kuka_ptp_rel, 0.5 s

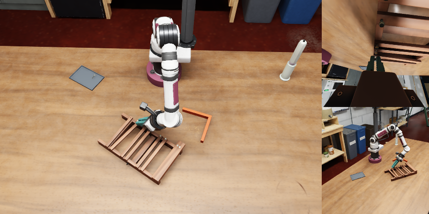R joints -7 48 104 -56 74 -45, 311 -86 56, -36 -56 -74, 85 -53 0, 6. Camera 903 62 1084, -55 -5 -84, -6 100 -3

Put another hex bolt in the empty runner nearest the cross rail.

PTP_REL {A1 0.54, A2 -0.49, A3 0.95, A4 -0.29, A5 -0.65, A6 0.30}
GRIP(3.8)
